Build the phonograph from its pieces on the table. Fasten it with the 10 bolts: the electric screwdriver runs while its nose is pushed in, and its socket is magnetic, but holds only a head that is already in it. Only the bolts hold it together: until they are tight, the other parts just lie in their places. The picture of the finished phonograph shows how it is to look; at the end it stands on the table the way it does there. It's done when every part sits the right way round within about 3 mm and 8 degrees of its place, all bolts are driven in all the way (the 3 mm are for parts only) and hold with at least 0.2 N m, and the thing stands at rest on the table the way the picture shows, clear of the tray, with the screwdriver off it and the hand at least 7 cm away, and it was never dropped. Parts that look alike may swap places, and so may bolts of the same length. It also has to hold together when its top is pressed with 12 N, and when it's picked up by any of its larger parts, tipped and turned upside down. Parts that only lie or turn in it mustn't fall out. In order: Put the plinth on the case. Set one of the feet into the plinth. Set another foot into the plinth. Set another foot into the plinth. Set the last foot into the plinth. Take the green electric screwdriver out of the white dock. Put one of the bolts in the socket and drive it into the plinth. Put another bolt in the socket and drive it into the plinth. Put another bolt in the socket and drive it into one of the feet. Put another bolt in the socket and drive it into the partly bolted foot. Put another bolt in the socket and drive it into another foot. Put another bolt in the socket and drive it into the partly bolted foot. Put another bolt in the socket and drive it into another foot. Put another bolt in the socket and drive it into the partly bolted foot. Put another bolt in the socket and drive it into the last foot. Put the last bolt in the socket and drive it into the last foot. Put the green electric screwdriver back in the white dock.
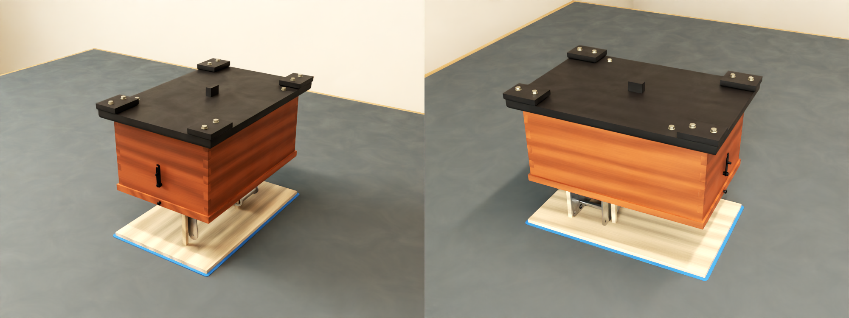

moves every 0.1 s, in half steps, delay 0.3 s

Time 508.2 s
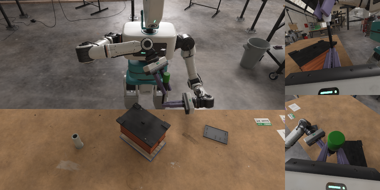C545 R533663417544576452426501433029e429619438 L528694420401512499499501600002e595714491

R498510499
hold
hold
hold
hold
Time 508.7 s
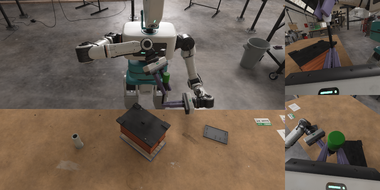C545 R532664418544576452426500433029e429619438 L528694420401512499499501600002e595714491

hold
hold
hold
hold
L499496502499500502514
